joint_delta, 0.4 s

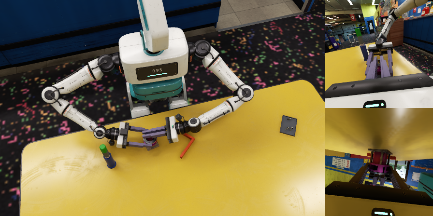R joints 65 74 -103 119 1 27 -126, 368 -89 62, 21 95 -23, -98 21 0, 72. L joints 59 39 -87 110 140 -22 97, 359 -111 98, -7 -98 -19, -100 8 -3, 11. Torso joints 255. Base. Camera 1045 -69 1379, -54 5 -84, 16 99 -5

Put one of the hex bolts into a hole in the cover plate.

R500500500500499500501493 L497500501498500498498489 B500500500
